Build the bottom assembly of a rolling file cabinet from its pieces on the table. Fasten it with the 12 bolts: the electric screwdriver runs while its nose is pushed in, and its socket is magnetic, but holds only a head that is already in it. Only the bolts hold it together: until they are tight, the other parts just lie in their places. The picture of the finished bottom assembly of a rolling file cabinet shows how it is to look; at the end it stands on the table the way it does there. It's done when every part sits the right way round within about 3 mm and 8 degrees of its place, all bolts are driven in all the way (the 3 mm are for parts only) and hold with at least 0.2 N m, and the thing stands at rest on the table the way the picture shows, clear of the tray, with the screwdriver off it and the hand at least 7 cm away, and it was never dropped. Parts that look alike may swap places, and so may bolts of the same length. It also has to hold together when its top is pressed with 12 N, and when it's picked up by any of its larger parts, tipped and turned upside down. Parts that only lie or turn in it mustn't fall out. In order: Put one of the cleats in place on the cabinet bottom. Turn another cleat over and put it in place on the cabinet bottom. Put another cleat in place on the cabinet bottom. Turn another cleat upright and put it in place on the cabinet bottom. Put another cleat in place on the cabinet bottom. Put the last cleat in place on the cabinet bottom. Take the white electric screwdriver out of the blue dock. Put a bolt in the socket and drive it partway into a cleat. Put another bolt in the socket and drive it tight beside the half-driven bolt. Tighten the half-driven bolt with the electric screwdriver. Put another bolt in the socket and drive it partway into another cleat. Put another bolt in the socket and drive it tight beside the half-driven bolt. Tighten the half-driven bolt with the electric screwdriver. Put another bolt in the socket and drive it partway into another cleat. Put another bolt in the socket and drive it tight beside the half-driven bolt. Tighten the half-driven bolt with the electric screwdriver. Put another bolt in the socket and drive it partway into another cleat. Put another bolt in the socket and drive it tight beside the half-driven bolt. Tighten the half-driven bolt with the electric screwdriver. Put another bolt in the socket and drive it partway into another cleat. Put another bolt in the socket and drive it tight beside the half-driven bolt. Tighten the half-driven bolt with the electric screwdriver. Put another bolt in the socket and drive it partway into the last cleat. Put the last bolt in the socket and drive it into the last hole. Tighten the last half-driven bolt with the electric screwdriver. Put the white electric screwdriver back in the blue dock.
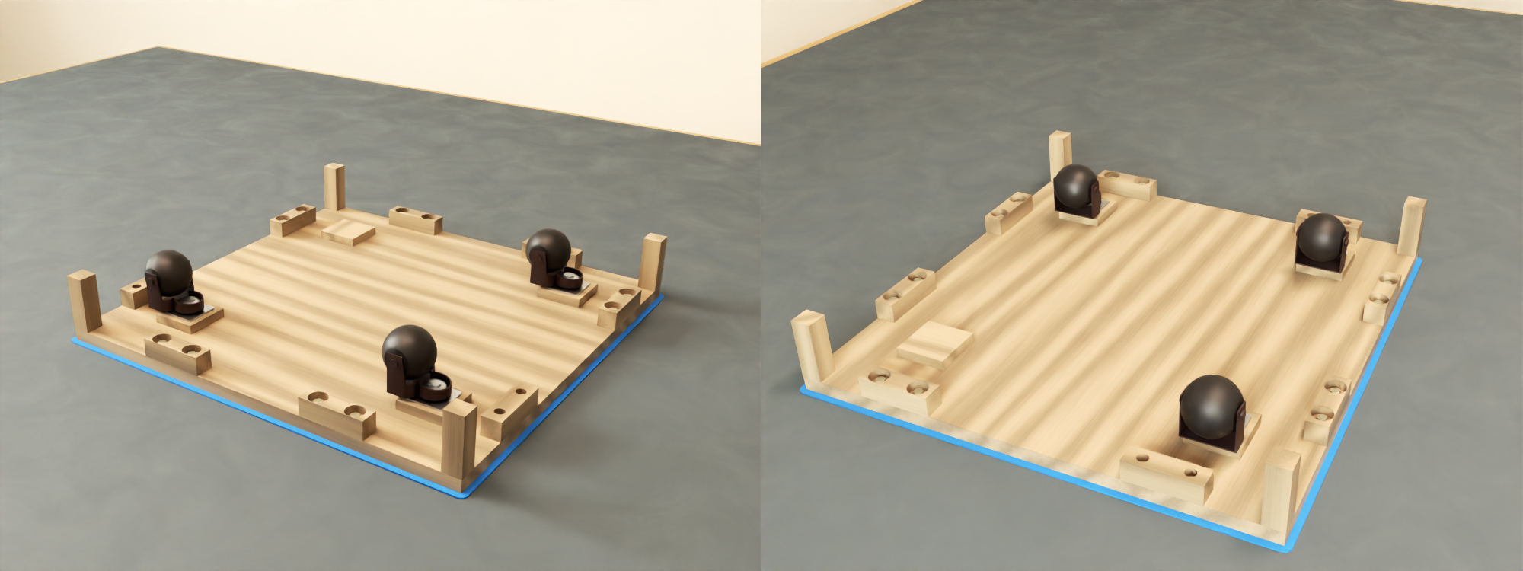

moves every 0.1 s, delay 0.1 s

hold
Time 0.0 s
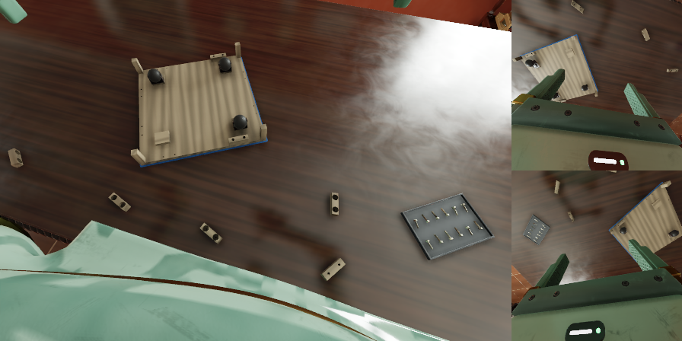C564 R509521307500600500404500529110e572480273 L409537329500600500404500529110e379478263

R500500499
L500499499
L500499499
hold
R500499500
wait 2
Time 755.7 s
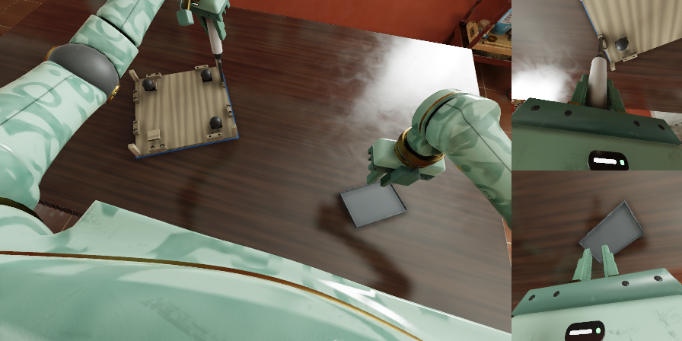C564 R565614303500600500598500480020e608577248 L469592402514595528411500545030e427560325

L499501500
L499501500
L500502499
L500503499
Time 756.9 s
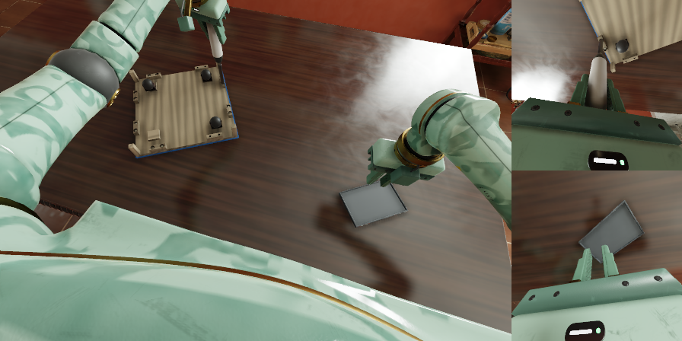C564 R565614303500600500598500480020e608577248 L468595402515595528411500545030e426561325

hold
L500500499
hold
hold
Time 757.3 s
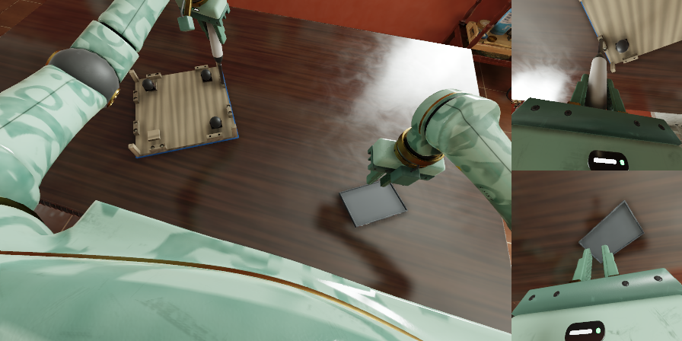C564 R565614303500600500598500480020e608577248 L469594402515595529411500545030e426561325

L499501499
hold
hold
hold
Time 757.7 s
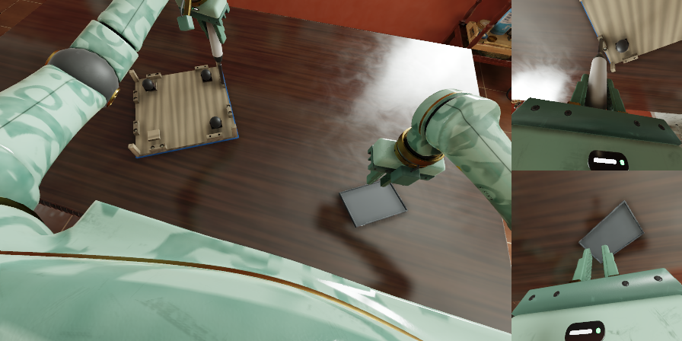C564 R565614303500600500598500480020e608577248 L468594402515595529411500545030e426561325

hold
hold
hold
L499502499
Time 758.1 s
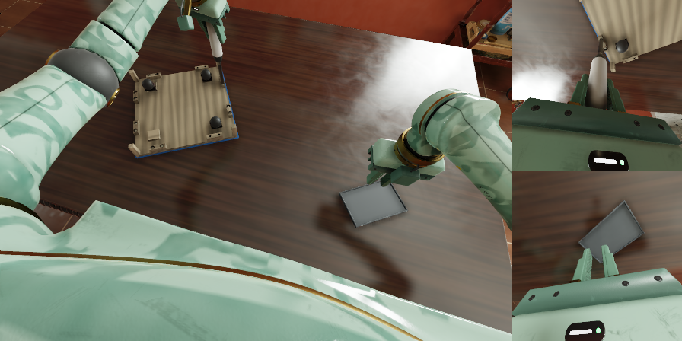C564 R565614303500600500598500480020e608577248 L468594402515595529411500545030e426561325

L499504499
L499505499
L499505499
L500505499
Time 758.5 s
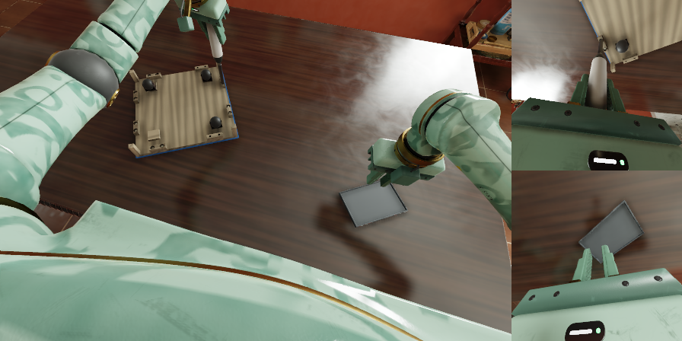C564 R565614303500600500598500480020e608577248 L468595402515595529411501545030e426562325

hold
hold
L500504500
hold
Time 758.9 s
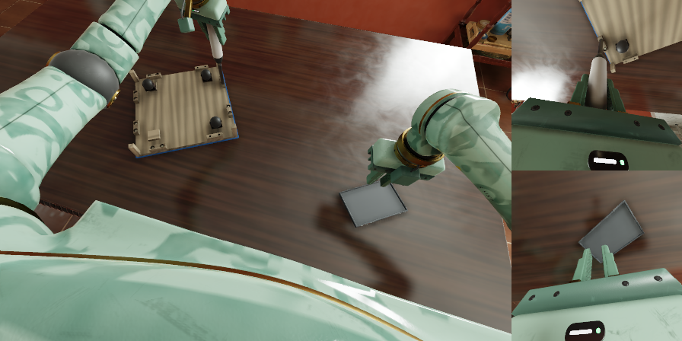C564 R565614303500600500598500480020e608577248 L469595402515595529411500545030e426562325

hold
hold
hold
hold
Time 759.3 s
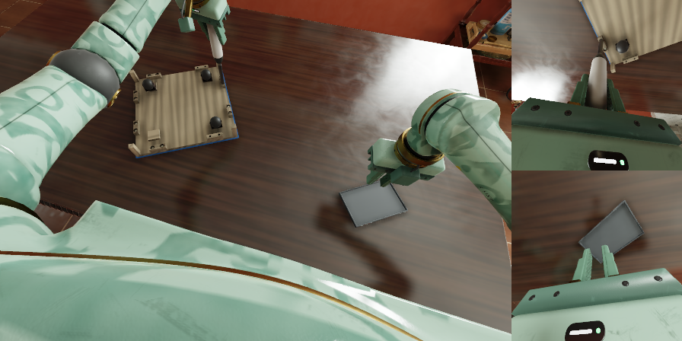C564 R565614303500600500598500480020e608577248 L469595402515595528411500545030e426561325

hold
L500504499
hold
hold
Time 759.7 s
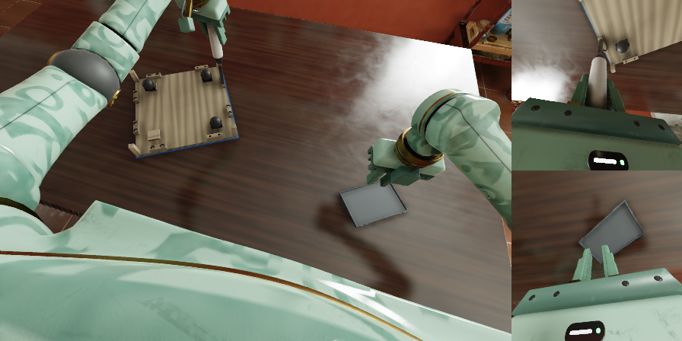C564 R565614303500600500598500480020e608577248 L469595402515595529411500545030e426562325

hold
hold
hold
L500504499
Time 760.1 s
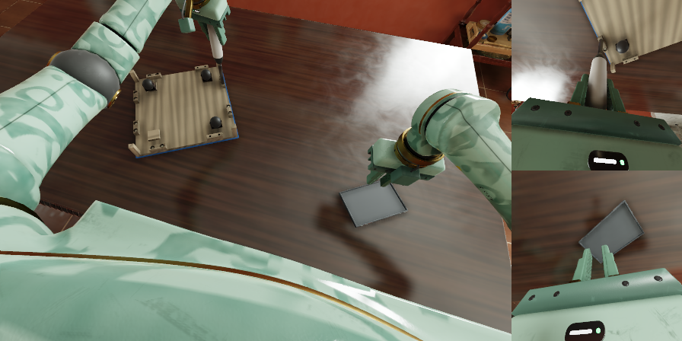C564 R565614303500600500598500480020e608577248 L469595402514595529411500545030e426562325

hold
hold
hold
L500504500
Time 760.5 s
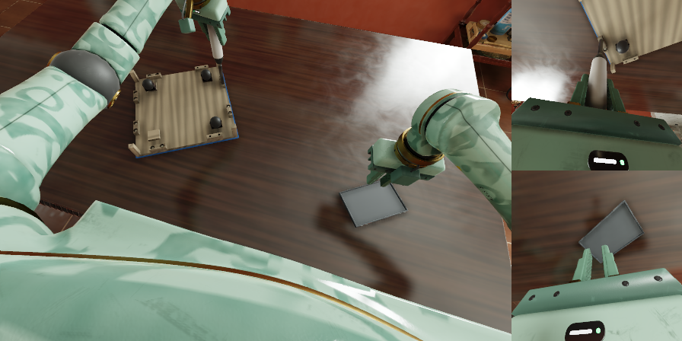C564 R565614303500600500598500480020e608577248 L469595402514595529411500545030e426562325

hold
hold
hold
hold
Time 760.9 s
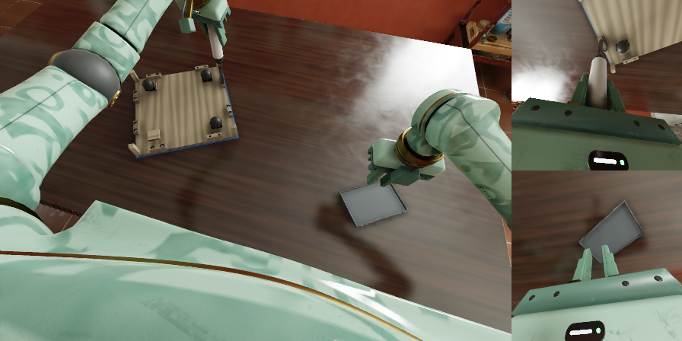C564 R565614303500600500598500480020e608577248 L469596402514595528411500545030e427562325

L500504498
L499504498
hold
hold
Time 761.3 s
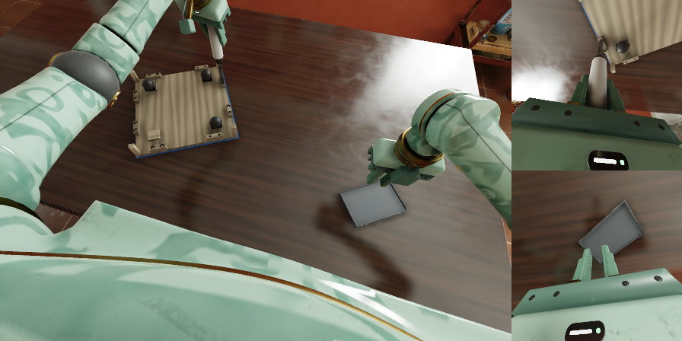C564 R565614303500600500598500480020e608577248 L469596402514595529411500545030e426562325

hold
hold
hold
hold
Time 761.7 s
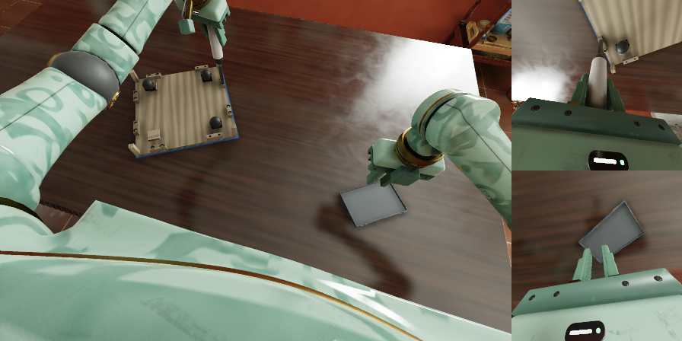C564 R565614303500600500598500480020e608577248 L469596402515595529411500545030e426562325

hold
L499504499
hold
hold
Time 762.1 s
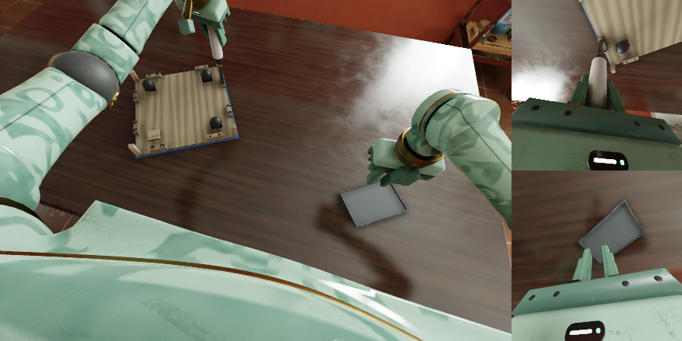C564 R565614303500600500598500480020e608577248 L469596402515595529411500545030e426562325

L500503500
hold
L500504499
hold
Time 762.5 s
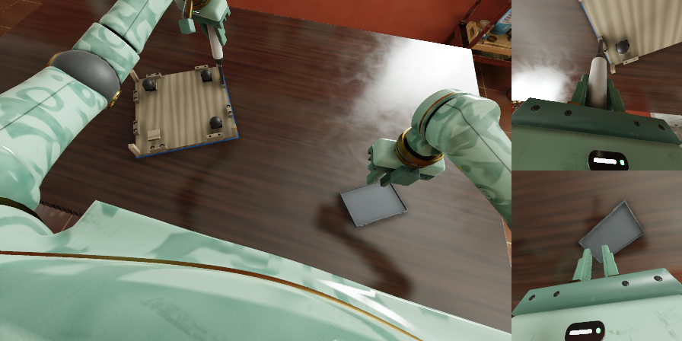C564 R565614303500600500598500480020e608577248 L469596402515595529411500545030e426562325

hold
hold
hold
hold
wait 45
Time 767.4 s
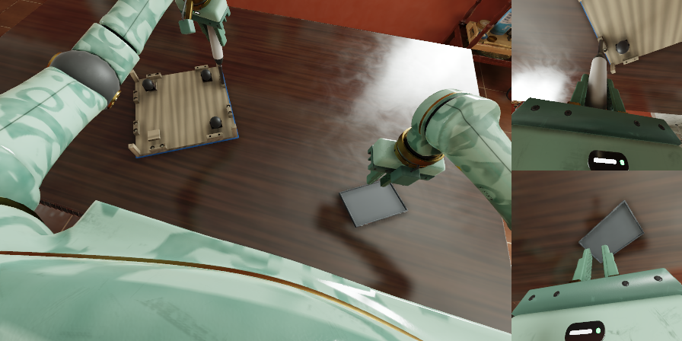C564 R565614303500600500598500480020e608577248 L469596402515595529411500545030e426562325

hold
hold
hold
hold
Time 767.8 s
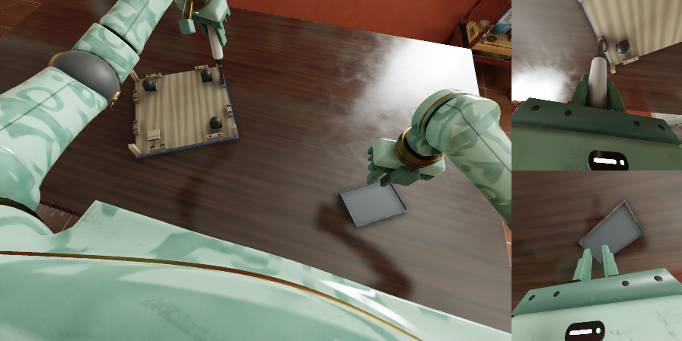C564 R565614303500600500598500480020e608577248 L469596402515595529411500545030e426562325

hold
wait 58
L500498499
L500490499
L496483495
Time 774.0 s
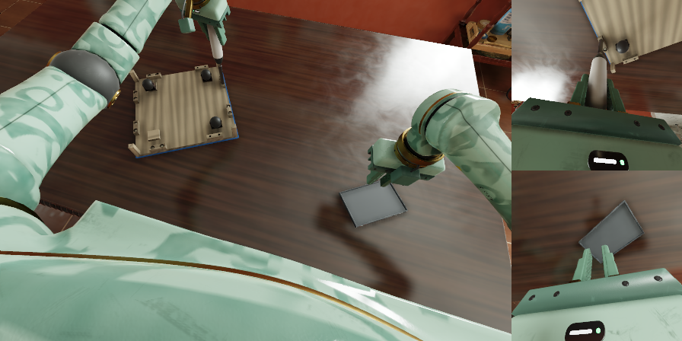C564 R565614303500600500598500480020e608577248 L469595402514595529411500545030e426562325

L490475490
L481478481
L472483473
L466486468
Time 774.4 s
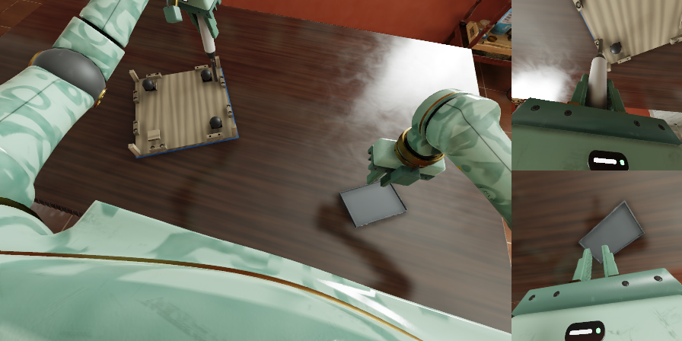C564 R565614303500600500598500480020e608577248 L463587396514595528411500545030e421561324

L463485466
L463487465
L464490465
L464492465
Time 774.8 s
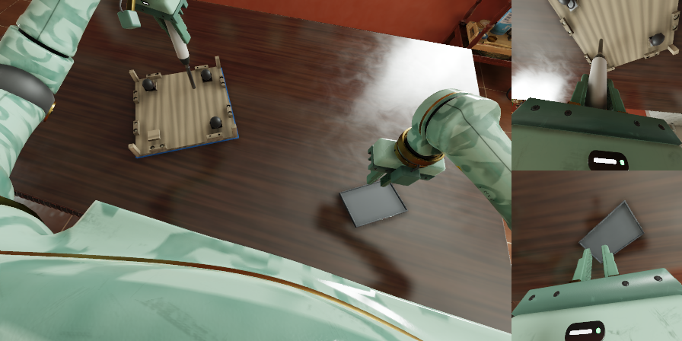C564 R565614303500600500598500480020e608577248 L448582382514595529411500545030e402561316

L463491465499501500500e458490471
L467490469
L473490474
L482493482
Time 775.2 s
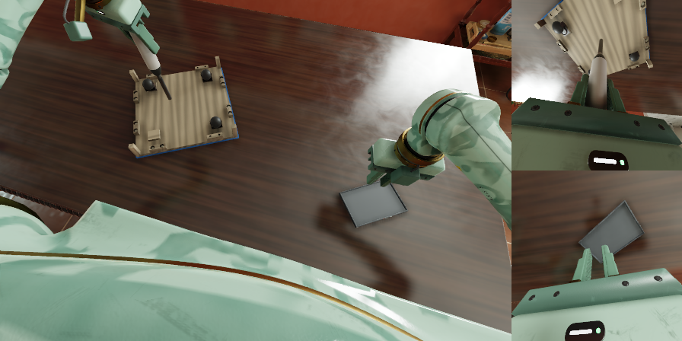C564 R565614303500600500598500480020e609577248 L434578369515595528411500546030e384557305

L490495489
L496497495
L498498498
hold
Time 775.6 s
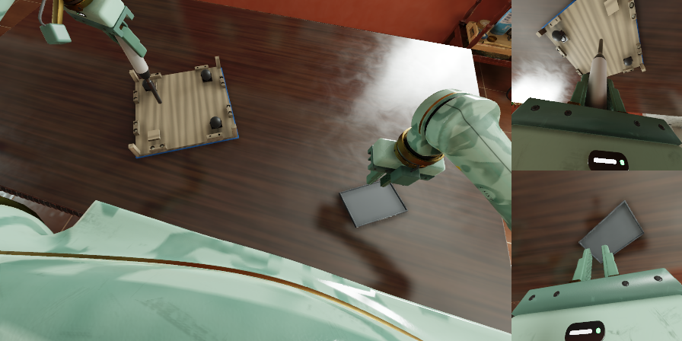C564 R565614303500600500598500480020e608577248 L430577365515595528411500546030e378553300

hold
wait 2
B500504500
B501513500
B501524500
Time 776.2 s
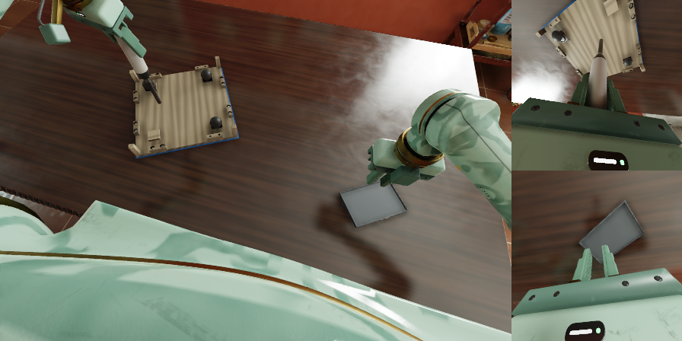C564 R565614303500600500598500480020e608577248 L429577365514595528411500546030e377553300

B501534500
B502542500
B502549500
L500499500 B502553500
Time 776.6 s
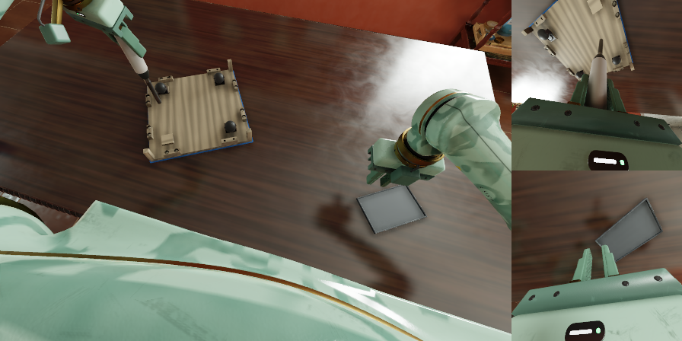C564 R565614303500600500598500480020e608577248 L430577365515595528411500546030e378553300

B502553500
B502551500
B502547500
B502540500
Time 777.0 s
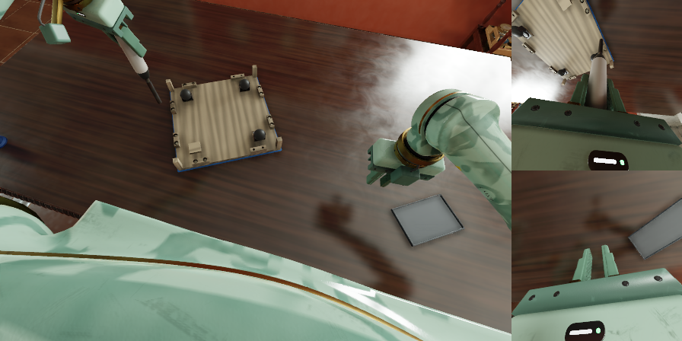C564 R565614303500600500598500480020e606577249 L430577365515595528411501546030e376553300

B501530500
B501519500
hold
hold
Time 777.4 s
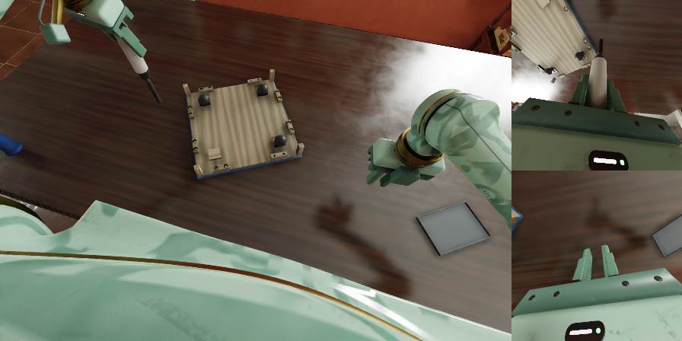C564 R565614303500600500598500480020e609577248 L430577365515595528411501546030e379553299

hold
hold
hold
hold
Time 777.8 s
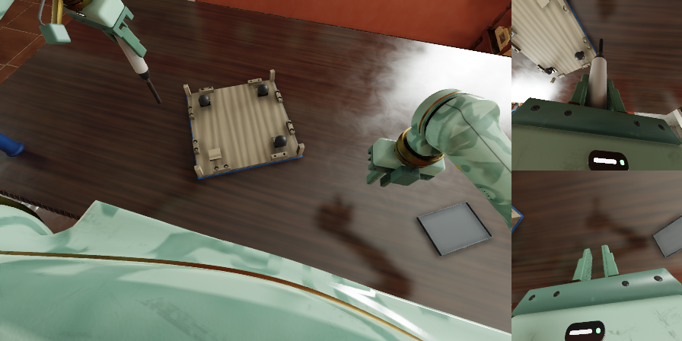C564 R565614303500600500598500480020e608577248 L430577365515595528411500546030e378553300

hold
hold
hold
hold
hold
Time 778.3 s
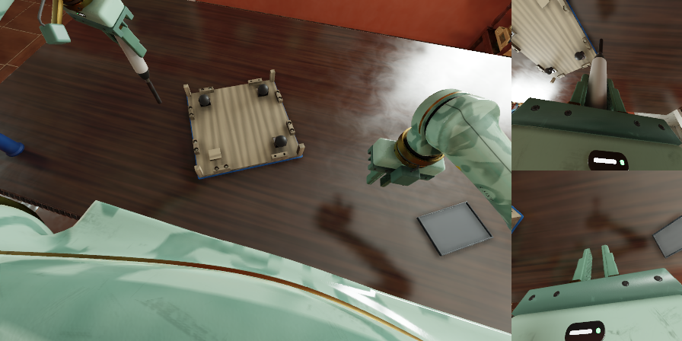C564 R565614303500600500598500480020e608577248 L430577365515595528411500546030e378553300

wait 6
L496498496
L490498492
L480496485
L471495479
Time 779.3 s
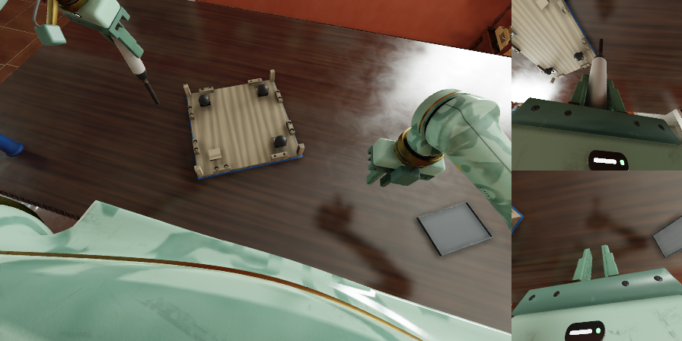C564 R565614303500600500598500480020e608577248 L428577363515595528411500546030e376552297

L471495480
L480496485499501500500e479435471
Re500500500 L484496488
L480495489501499501500
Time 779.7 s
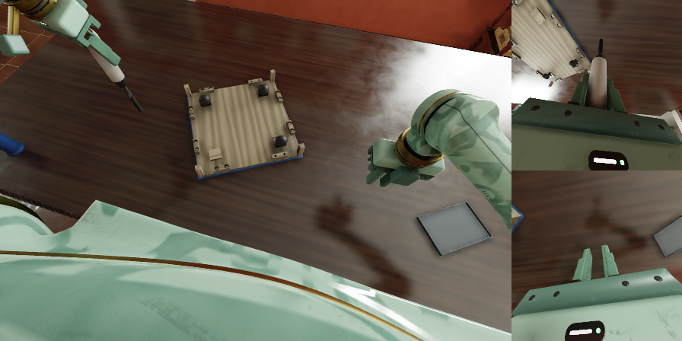C564 R565615304500600500598500480020e608578248 L418577356515595527411501546030e366535285

L479498488
L469492485
L458492480
L453492479
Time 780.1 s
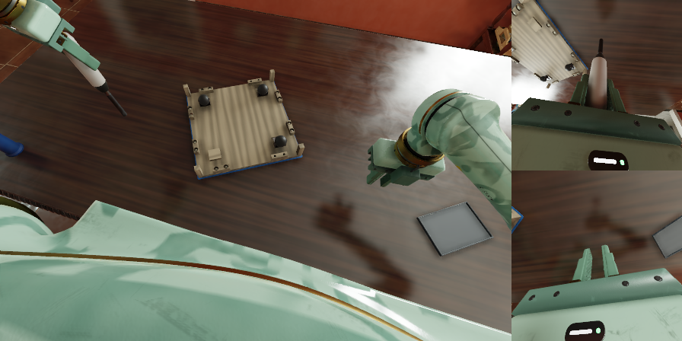C564 R565614303500600500598500480020e608577248 L408574351515595528411500546030e364509273

L453492481
L453492484
L452493486
L450494488
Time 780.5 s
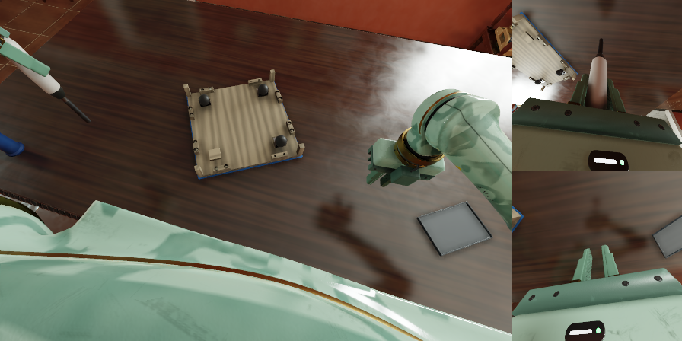C564 R565614303500600500598500480020e608577248 L388571343515595528411500546030e365501259

L449495490500500500500
L450496492
L452496493
L451497494
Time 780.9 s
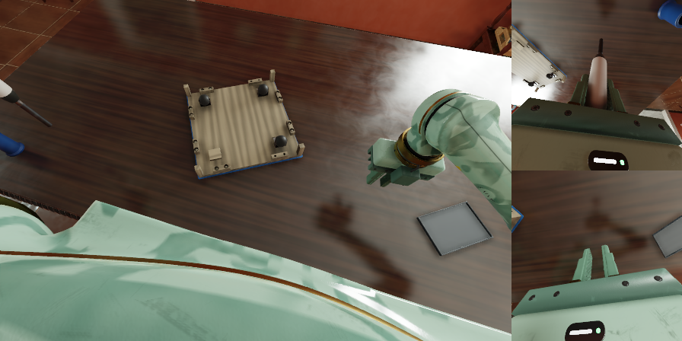C564 R565614303500600500598500480020e608577248 L367569339516595528411501546030e364502253

L450497495
L449495499
L449493503
L450494505
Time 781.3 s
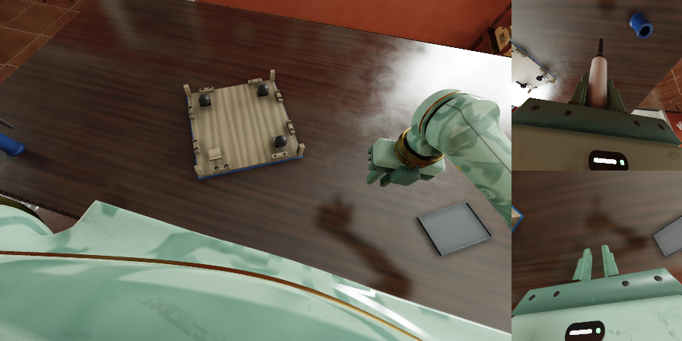C564 R565614303500600500598500480020e608577248 L346568338516595528411501546030e363506255

L452495506
L459494506
L467494506e500525531
Re500500500 L479495504
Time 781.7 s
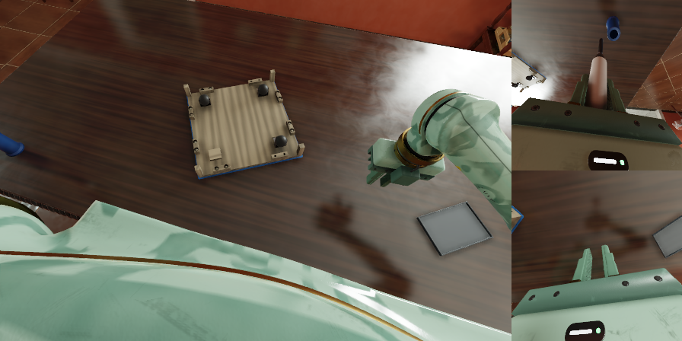C564 R565614303500600500598500480020e609577248 L326566340516595528411501546030e362515267

L489497502
L496500501
L499498501
hold
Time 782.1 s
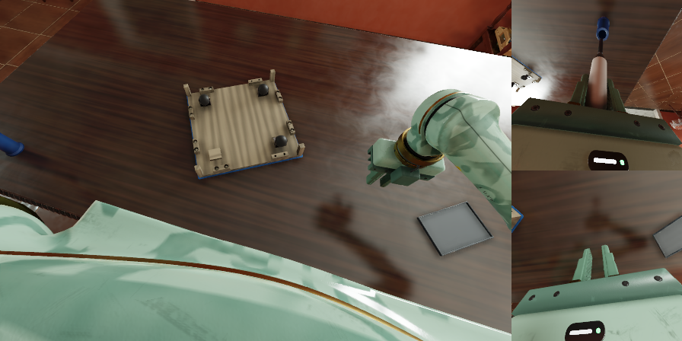C564 R565614303500600500598500480020e608577248 L319564341515595528411501546030e362522274

hold
hold
hold
hold
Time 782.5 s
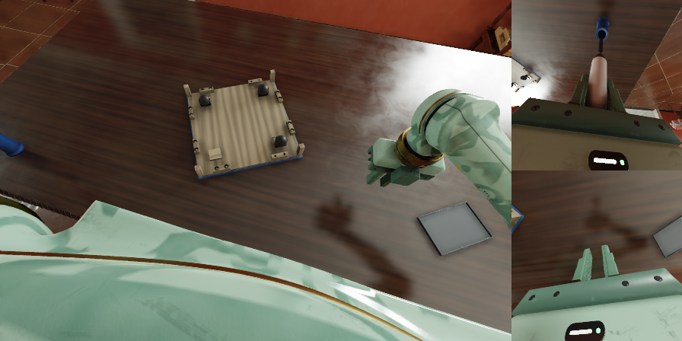C564 R565614303500600500598500480020e608577248 L319565341515595528411500546030e362522275

hold
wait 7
L500506498
L500516498
L499525498
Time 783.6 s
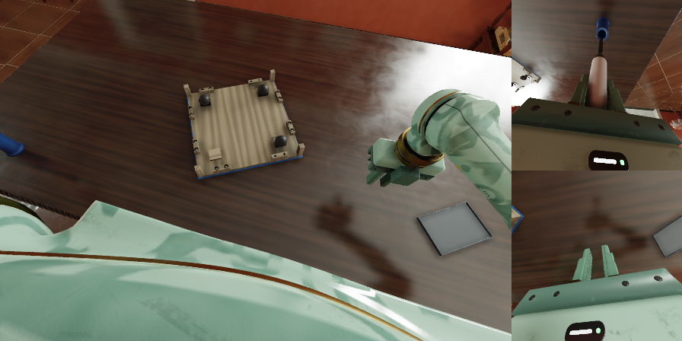C564 R565614303500600500598500480020e608577248 L319566341515595528411500546030e362522274

L500530498
L501532498501500500500
L501533497
L500532497
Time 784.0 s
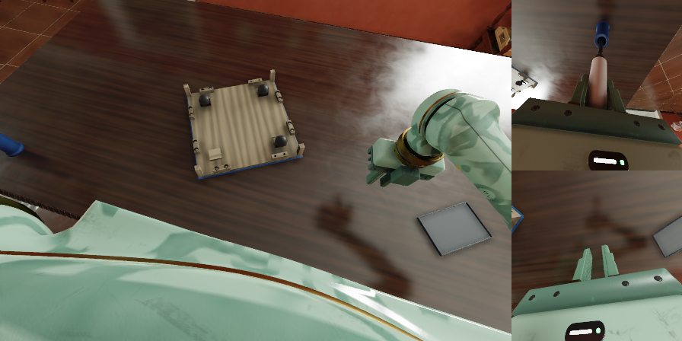C564 R565614303500600500598500480020e608577248 L319579341515594529411500546030e362523273

L500530498
L500524499
L500518500
L501512500
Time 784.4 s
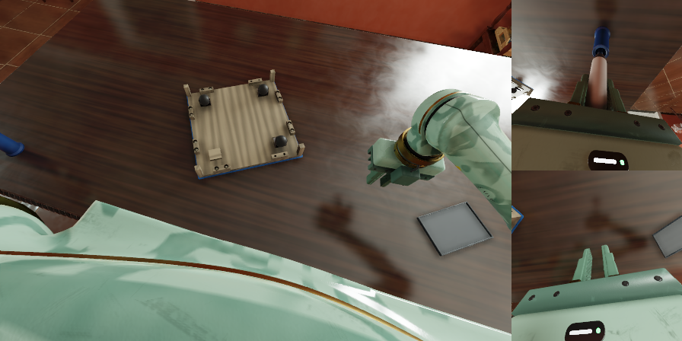C564 R565614303500600500598500480020e609577248 L319592340515594529411500546030e362526274

L501506499
L501503499
L500503500
L499504500
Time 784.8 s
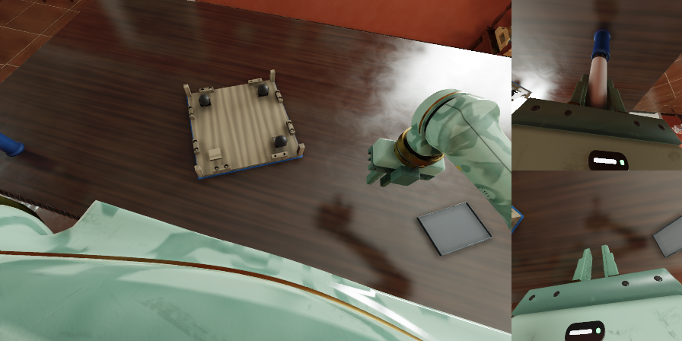C564 R565614303500600500598500480020e608577248 L319596340515594529411500546030e362527275

L499505499
hold
hold
L500499499499500500500
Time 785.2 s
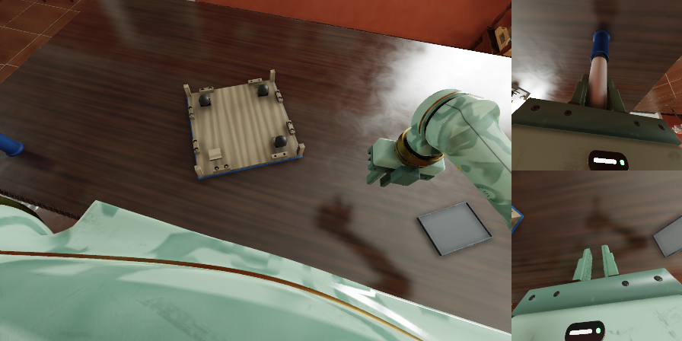C564 R565614303500600500598500480020e608577248 L319598340515594530411500546030e362528276

hold
hold
hold
hold
L501500499500500500540
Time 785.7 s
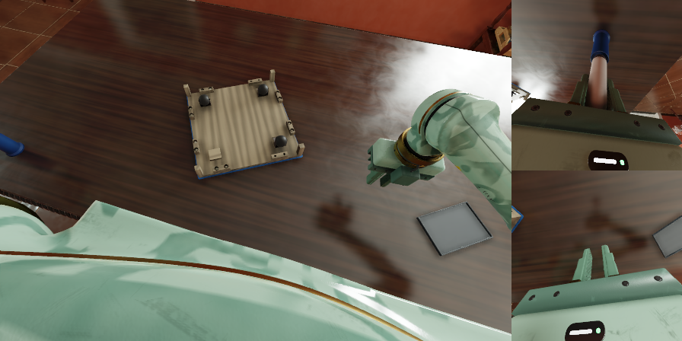C564 R565614303500600500598500480020e608577248 L319598341515594529411500546030e362529276

hold
hold
hold
L500498500
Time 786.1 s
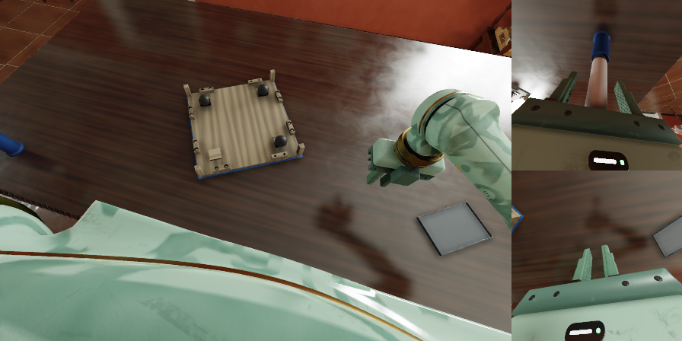C564 R565614303500600500598500480020e608577248 L319598340515594529411500546070e362528276

L500490500
L500480499
L500469498
L500461499
